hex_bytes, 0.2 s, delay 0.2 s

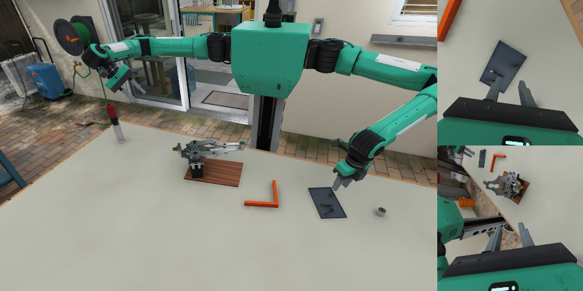R -343 414 895, 64 76 -4, -70 57 -43, 37. L 439 657 597, -8 99 7, 93 5 37, 39. Base. Camera 1510, -2 61 79, 100 3 0

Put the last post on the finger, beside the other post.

800800800800800800AA76529838547C97B28C2A60800800800
